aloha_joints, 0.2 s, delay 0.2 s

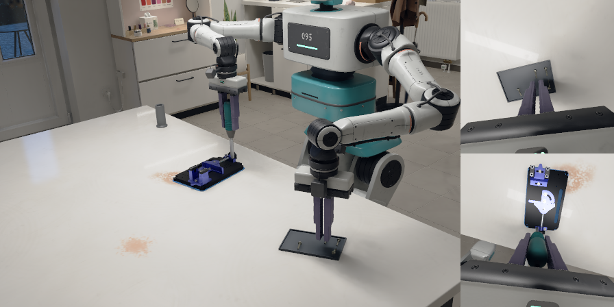R joints 94 38 -93 119 -88 88 66, 373 -124 148, 0 0 -100, 26 -97 0, 35. L joints 48 63 -51 87 -108 89 -132, 463 441 39, 0 1 -100, -51 86 0, 9. Torso joints 339. Base. Camera 1173 1240 703, -46 -80 -38, -85 52 -6
[0.832, 1.101, -0.891, 1.511, -1.882, 1.553, -2.304, 0.07, 1.632, 0.664, -1.631, 2.075, -1.536, 1.535, 1.151, 0.28, 0.339, 0.000, 0.000, 0.000]

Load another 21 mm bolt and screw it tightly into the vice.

[0.833, 1.100, -0.891, 1.509, -1.882, 1.555, -2.304, 0.07, 1.623, 0.666, -1.637, 2.079, -1.551, 1.525, 1.152, 0.20, 0.339, 0.000, 0.000, 0.000]
